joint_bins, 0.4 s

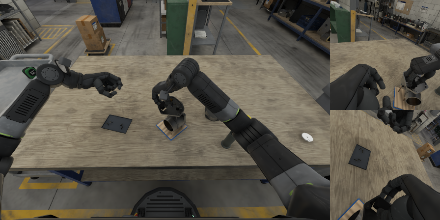R joints 54 14 -48 96 48 -87 2, 483 11 953, -1 -9 -100, 58 81 -8, 17, tips 15 32 124, 24 64 125, 6 63 126, -10 43 56, -22 42 51. L joints 41 51 -28 95 101 -65 18, 484 193 1024, -27 -72 -64, -94 34 0, 6, tips 18 -32 106, 18 -63 107, 6 -43 74, -10 -40 66, -21 -39 60. Torso joints 324. Base. Head 0 50. Camera 79 2 1410, 63 0 -78, 0 -100 0

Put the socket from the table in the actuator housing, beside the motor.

133 124 122 125 120 118 135 5 128 128 128 128 128 128 128 128 128 128 128 128 128 128 128 128 128 128 128 128 128 128 18 128 128 128 128 128 128 128 128 128 128 128 128 128 128 128 128 128 128 128 128 128
